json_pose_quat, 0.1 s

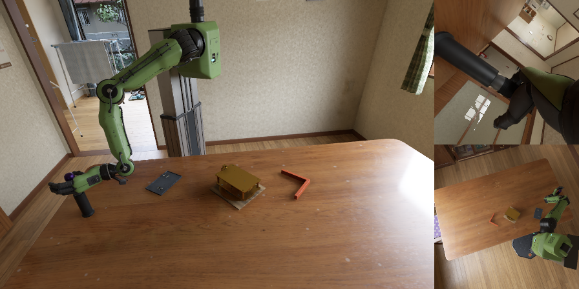R -168 -687 923, -97 -23 1, 23 -97 -1, 80, tips 15 0 124, 21 94 126, 4 94 126, -12 95 122. Base. Camera 671 -997 1440, -42 75 -51, 89 46 -6
{"arm": {"position": [-0.168, -0.687, 0.923], "rotation": [0.080, 0.699, 0.085, -0.705], "gripper": 0.080, "thumb": [0.015, 0.000, 0.124], "index": [0.021, 0.094, 0.126], "middle": [0.004, 0.094, 0.126], "ring": [-0.012, 0.095, 0.122]}, "base": [0.000, 0.000, 0.000]}

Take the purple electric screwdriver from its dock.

{"arm": {"position": [-0.180, -0.689, 0.922], "rotation": [0.080, 0.700, 0.086, -0.705], "thumb": [0.015, -0.001, 0.124], "index": [0.021, 0.094, 0.125], "ring": [-0.013, 0.095, 0.122]}}
